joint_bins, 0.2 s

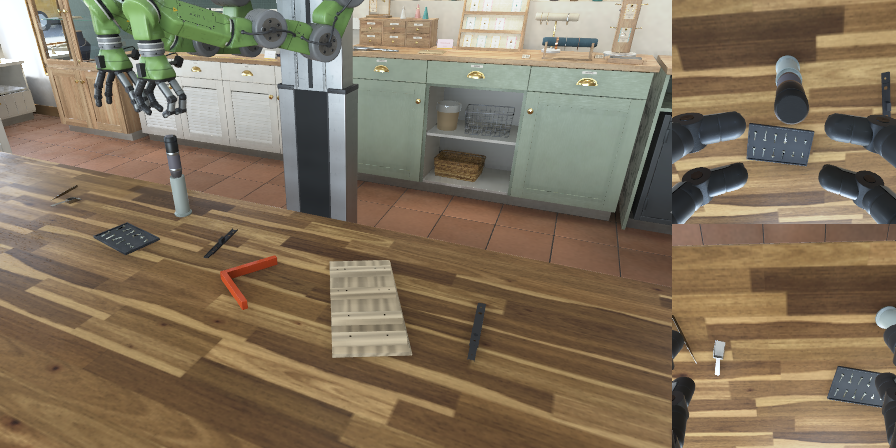R joints 14 -12 97 33 71 -160 -34, 493 -302 280, 0 -1 -100, -1 100 -1, 126, tips 18 -74 147, 18 74 147, -18 74 147, -18 -74 147. L joints -32 30 64 14 53 -138 -10, 549 -96 279, 0 0 -100, 9 100 0, 45, tips 18 31 131, 18 -30 130, -18 -31 130, -18 31 130. Torso joints 743. Base. Camera 1456 842 589, -80 -39 -46, -44 90 -1

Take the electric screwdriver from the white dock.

128 128 128 128 128 128 128 255 128 128 128 128 128 128 128 128 128 128 128 128 129 122 129 131 126 130 125 92 128 128 128 128 128 128 128 128 128 128 128 128 128 128 128 128
